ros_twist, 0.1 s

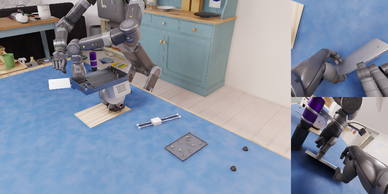R 498 109 68, 24 41 -88, 46 75 47, 19, tips 17 23 106, 17 71 108, 6 43 74, -10 40 66, -21 39 60. L 452 171 31, -33 -56 -76, -39 -65 65, 43, tips 15 -13 125, 24 -71 125, 6 -71 124, -10 -43 56, -22 -42 51. Base. Camera 1047 1339 621, -61 -62 -49, -71 70 0

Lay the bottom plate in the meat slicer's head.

right_twist: {linear: {x: -0.022, y: 0.006, z: -0.004}, angular: {x: 0.00, y: 0.00, z: 0.00}}
right_gripper: {position: 0.019}
right_thumb: {thumb_x: 0.000, thumb_y: 0.000, thumb_z: 0.000}
right_index: {index_x: 0.000, index_y: 0.000, index_z: 0.000}
right_middle: {middle_x: 0.000, middle_y: 0.000, middle_z: 0.000}
right_ring: {ring_x: 0.000, ring_y: 0.000, ring_z: 0.000}
right_little: {little_x: 0.000, little_y: 0.000, little_z: 0.000}
left_twist: {linear: {x: 0.000, y: 0.000, z: 0.000}, angular: {x: 0.00, y: 0.00, z: 0.00}}
left_gripper: {position: 0.028}
left_thumb: {thumb_x: 0.000, thumb_y: 0.000, thumb_z: 0.000}
left_index: {index_x: 0.000, index_y: 0.000, index_z: 0.000}
left_middle: {middle_x: 0.000, middle_y: 0.000, middle_z: 0.000}
left_ring: {ring_x: 0.000, ring_y: 0.000, ring_z: 0.000}
left_little: {little_x: 0.000, little_y: 0.000, little_z: 0.000}
cmd_vel: {linear: {x: 0.000, y: 0.000}, angular: {z: 0.00}}
